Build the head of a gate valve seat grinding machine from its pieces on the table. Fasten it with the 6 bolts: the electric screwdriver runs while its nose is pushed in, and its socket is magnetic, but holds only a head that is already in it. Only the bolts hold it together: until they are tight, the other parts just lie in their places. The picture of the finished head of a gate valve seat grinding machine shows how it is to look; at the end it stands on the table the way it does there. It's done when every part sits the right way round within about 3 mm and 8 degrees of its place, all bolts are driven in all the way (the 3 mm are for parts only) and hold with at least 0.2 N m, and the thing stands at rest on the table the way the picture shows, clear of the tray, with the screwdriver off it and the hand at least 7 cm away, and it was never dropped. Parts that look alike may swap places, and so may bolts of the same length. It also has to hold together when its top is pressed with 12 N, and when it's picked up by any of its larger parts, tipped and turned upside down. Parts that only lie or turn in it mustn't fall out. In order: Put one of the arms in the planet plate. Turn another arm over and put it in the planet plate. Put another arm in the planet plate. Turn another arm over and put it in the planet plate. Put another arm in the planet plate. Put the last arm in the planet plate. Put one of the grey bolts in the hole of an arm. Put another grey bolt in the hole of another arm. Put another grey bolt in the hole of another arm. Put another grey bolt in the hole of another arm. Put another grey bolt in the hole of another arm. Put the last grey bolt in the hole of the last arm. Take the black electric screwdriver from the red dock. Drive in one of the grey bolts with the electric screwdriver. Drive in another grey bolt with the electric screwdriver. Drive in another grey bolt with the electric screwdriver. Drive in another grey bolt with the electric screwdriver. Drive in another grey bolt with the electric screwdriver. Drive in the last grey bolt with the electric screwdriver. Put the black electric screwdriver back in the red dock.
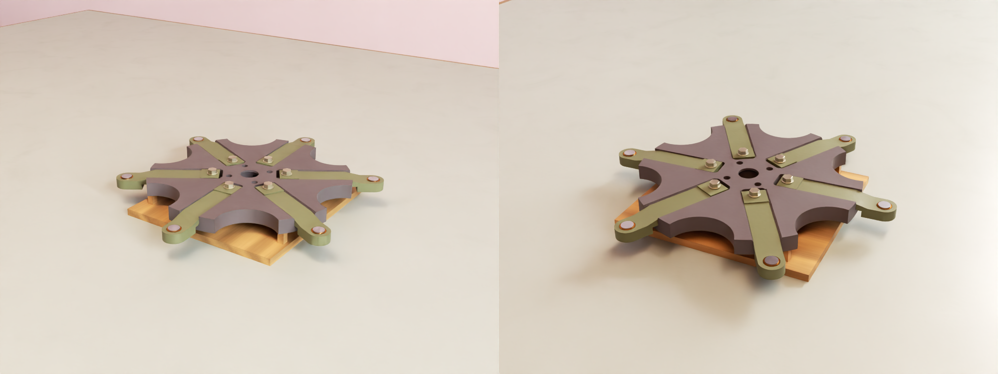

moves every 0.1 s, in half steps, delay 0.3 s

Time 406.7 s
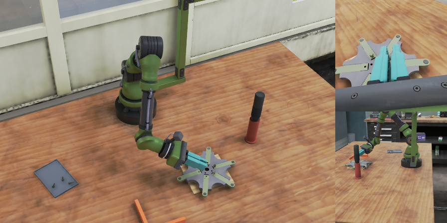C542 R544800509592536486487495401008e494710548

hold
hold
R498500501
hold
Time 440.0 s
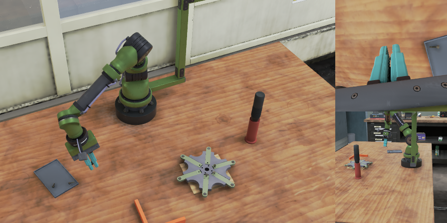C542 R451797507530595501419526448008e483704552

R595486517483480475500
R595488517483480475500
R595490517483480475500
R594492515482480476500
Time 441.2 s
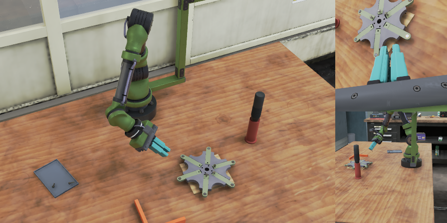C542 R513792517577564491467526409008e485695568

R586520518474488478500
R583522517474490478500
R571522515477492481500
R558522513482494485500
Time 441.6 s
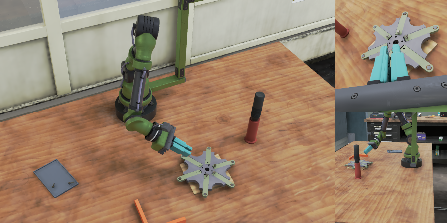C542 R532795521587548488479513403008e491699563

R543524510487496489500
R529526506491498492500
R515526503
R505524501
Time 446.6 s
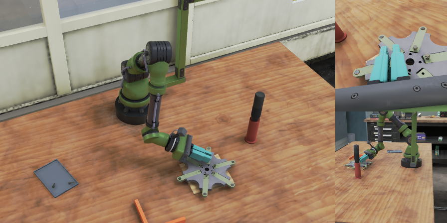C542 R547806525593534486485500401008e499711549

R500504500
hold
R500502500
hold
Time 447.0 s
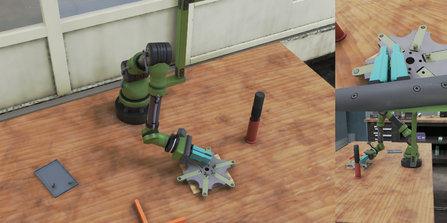C542 R547807525593534486485500401008e499711549

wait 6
R500502500
hold
R500504500
R500504500500500500515
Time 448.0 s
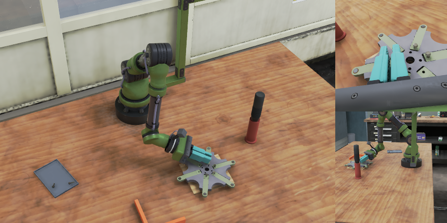C542 R547807525593534486485500401008e499712548

R500502500500500500508
hold
hold
hold
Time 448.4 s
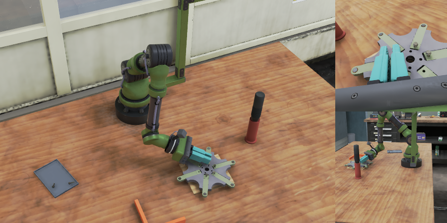C542 R547808525593534486485500401008e500712548

hold
hold
hold
hold
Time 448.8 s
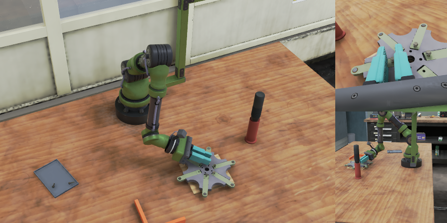C542 R547808525593534486485500401016e500712548

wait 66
R500490500
R498478501
R493470500501500502500
R482468497505502504500
R464472493511504507500
R443482489519506512500
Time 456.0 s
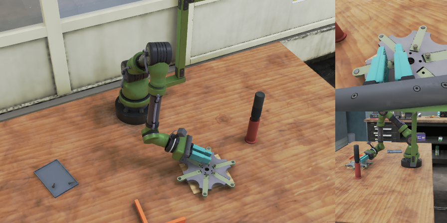C542 R547805525593534486485500401016e498709551

R423490486523508517500
R412492483525512520500
R408492484527514519500
R405494483527514519500
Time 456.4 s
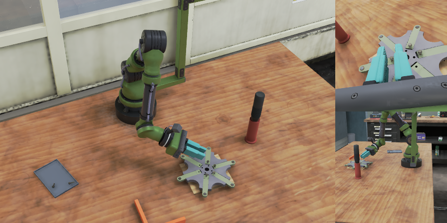C542 R537799523590542486481509402016e492702558

R404496481526516522500
R405498483526516522500
R408498484525518520500
R408500484524518521500
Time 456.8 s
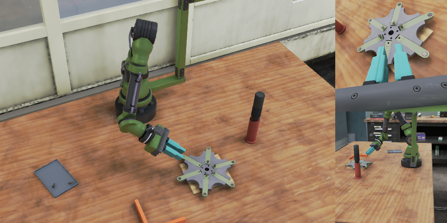C542 R517798520581557488469524408016e486698563

R407500482524520521500
R407500482522520522500e500504493
R408500484522522522500
R405502483522522522500
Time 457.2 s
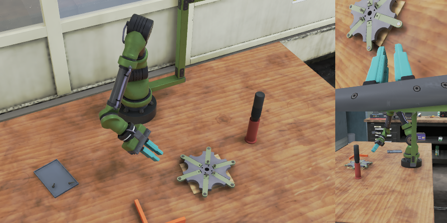C542 R496798516569571489452534419016e483697564

R404502481520522523500
R406502485517524522500
R406504485516524523500
R405506483516524523503
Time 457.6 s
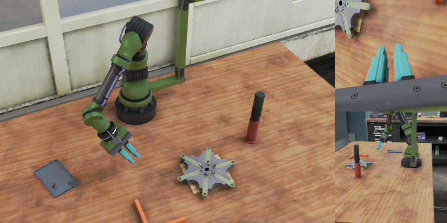C542 R476798512555583492434537434016e483699560

R407506482516526523500
R405506483513528523500
R405508483511526524500
R407510482511526524496
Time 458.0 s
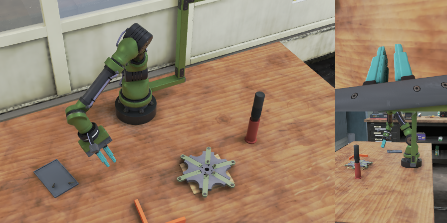C542 R455798509539592494418532452016e482703553

R408514484509528525500
R408518484508528523500
R410518484506526522506
R416518486506524522500
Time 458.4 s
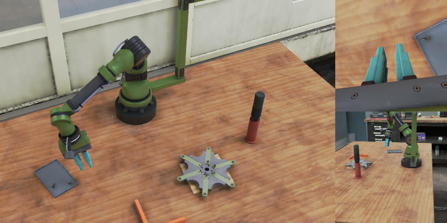C542 R435800505522597497406520473019e480711544

R433516488504520519500
R450514489502514515500
R469514495501510509500
R486516496
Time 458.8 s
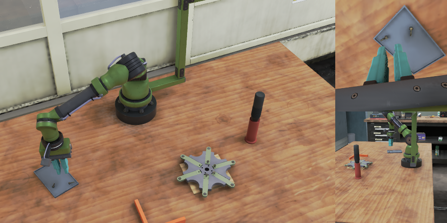C542 R416804502506600500400506492015e476720536

R497512499
R500504500
hold
R500500500
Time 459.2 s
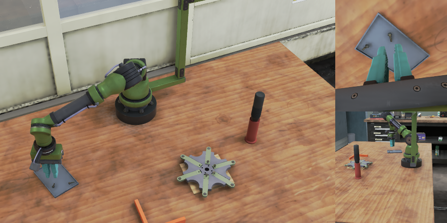C542 R410807501501600500400501499015e475723534

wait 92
R502508499500500500503
R502520499
R502530496
R501534497
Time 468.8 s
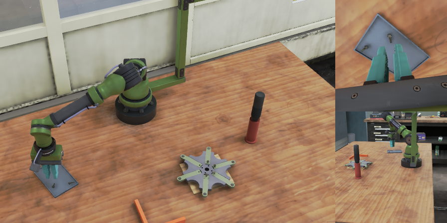C542 R410808501501600500400501498015e475723534

R501532497499500503503
R502526499501500502496
R502520499500500500500
R499516498
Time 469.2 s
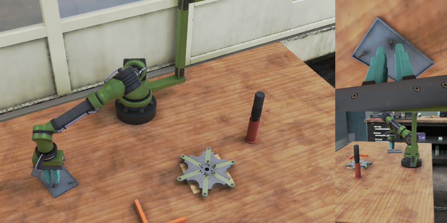C542 R411815500500600500400500499019e475727532

R499512498
hold
hold
R500500500500500500486
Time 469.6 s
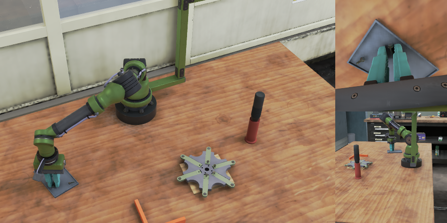C542 R411818500500600500400500498014e474729531

hold
hold
hold
hold
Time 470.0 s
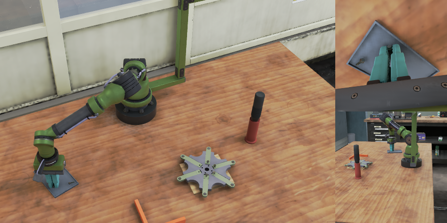C542 R411819500500600500400500499008e474729531

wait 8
R501498502
R503498505
R504498511
R507498517e513496502
R506500515
R505502509
R503502505500500500514
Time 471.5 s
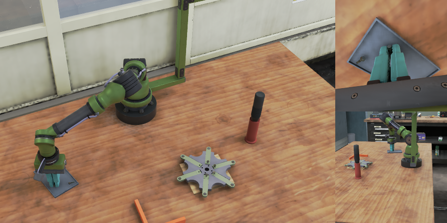C542 R412818502500600500400500498008e476728531

R501502502500500500507
hold
hold
hold
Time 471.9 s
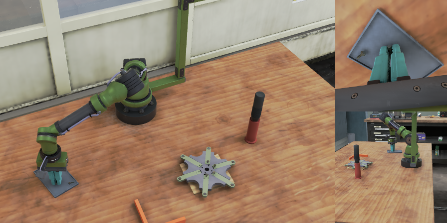C542 R413819503500600500400500499008e477727531

hold
R500500496502500499500
R502498487504500500500
R502498480510500501500
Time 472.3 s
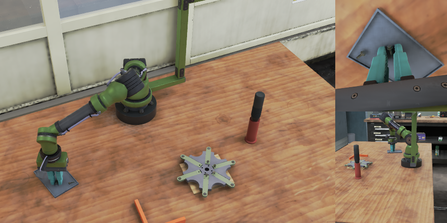C542 R412819503500600500400500499015e477728531

R500500477512500500500
R500500479509500499500
R500502488504500500500
R501504495503500501500
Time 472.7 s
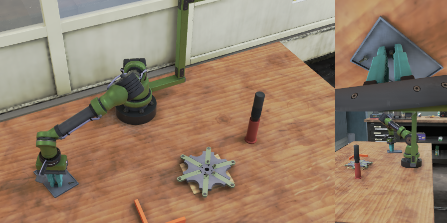C542 R413818500500600506400500499015e476731529

hold
hold
hold
R500504500500500500485
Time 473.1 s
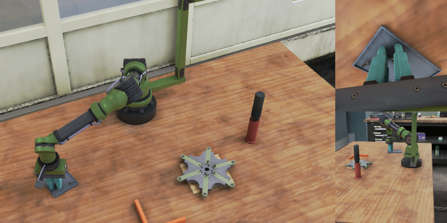C542 R413818498500600509400500499015e476733529

hold
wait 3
R500504500
hold
hold
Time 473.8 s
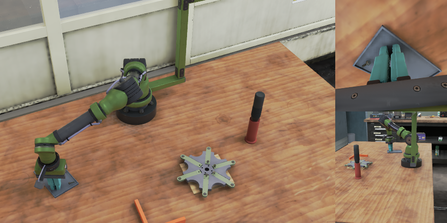C542 R413818498500600509400500499008e476733529

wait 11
R500496500
R500484500
R510470501498498497500
R524464502498492492500
R543460503497486486500
R565458504495480480500
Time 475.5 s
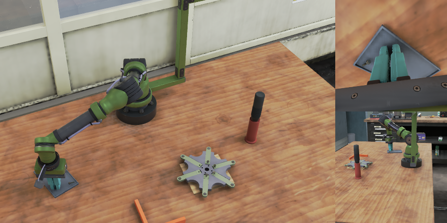C542 R413816498500600509400500498008e476731530

R580454507493476476500
R588452509491472473500
R593454509489470472500
R597460509488470470500
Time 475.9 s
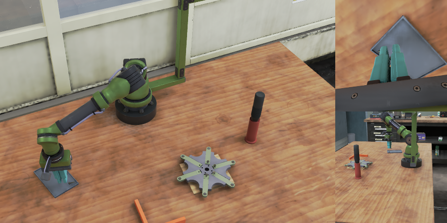C542 R424807499511599506402511486008e479720536

R601466511486472471500
R600472514486472471500
R599476512484472472500
R601480511482472473500
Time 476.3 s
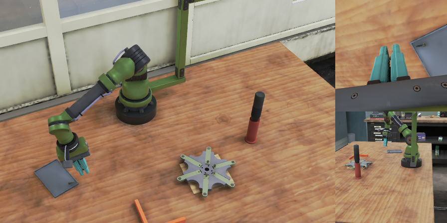C542 R444798501530595501411528464008e482709546

R601484511481474474500
R602488513478474473500
R602492513478476473500
R600494514476478474500
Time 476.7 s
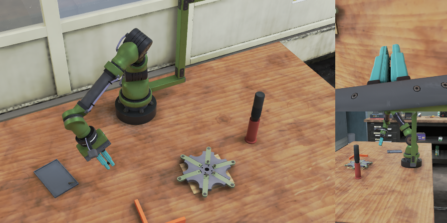C542 R466793504548588497428538443008e483702555

R599496515476478474500
R598498513474478475500
R598500513473480476500
R596504514473480476500
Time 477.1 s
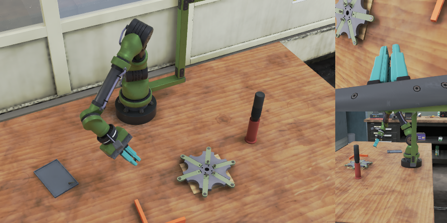C542 R488792507565576493447538424008e483698561

R592508516471482477500
R590512516470484476500
R590518516470484476500
R589524514468486477500e527528463
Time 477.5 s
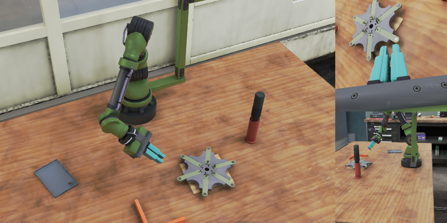C542 R512792510579560490468527409008e485698562

R580526512470488480500
R569526511474490483500
R552526510480494486500
R536526507485496490500
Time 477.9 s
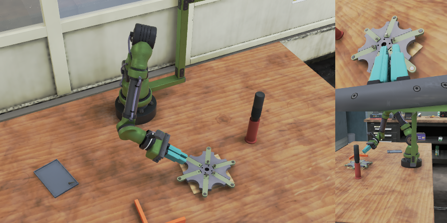C542 R529796513589545487480512403008e490703555

R523526503
R510526501
R501520502499500498500
hold
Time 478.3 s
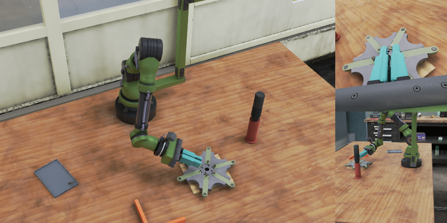C542 R539802514593534486485500401008e493710548

R500502500500500500500
hold
hold
hold
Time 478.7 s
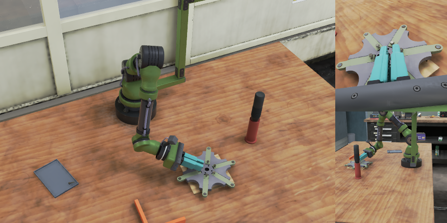C542 R539805515593534486485500401008e494712546

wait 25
R497500499
R496500500
hold
hold
hold
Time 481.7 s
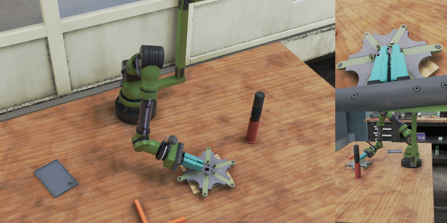C542 R539805515593534486485500401008e493712546

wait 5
R500502500
R500504500
R499504498
R499504498
R499506498
hold
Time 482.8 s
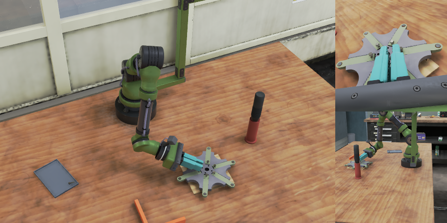C542 R539806515593534486485500401008e493712545

R498504501
hold
hold
hold
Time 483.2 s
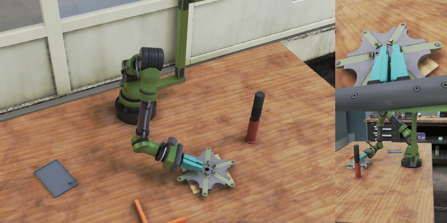C542 R539807514593534486485500401008e493713544

hold
hold
hold
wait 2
R500502500
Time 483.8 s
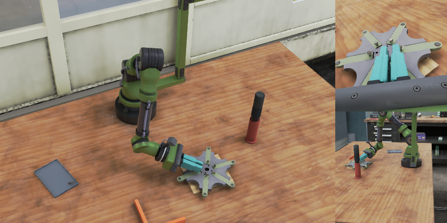C542 R539807514593534486485499401008e493713544

R500504500
R500504500
R500504500500500500515
R500502500500500500508
hold
